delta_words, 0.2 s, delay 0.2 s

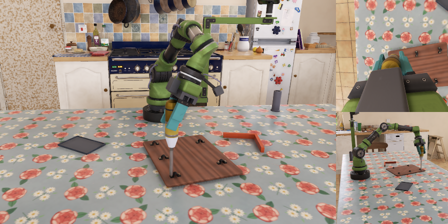R 6 254 695, -41 90 -15, -31 2 95, 41. Camera 433, 0 31 95, 100 -1 0

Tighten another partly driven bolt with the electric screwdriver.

R down 6 close 40
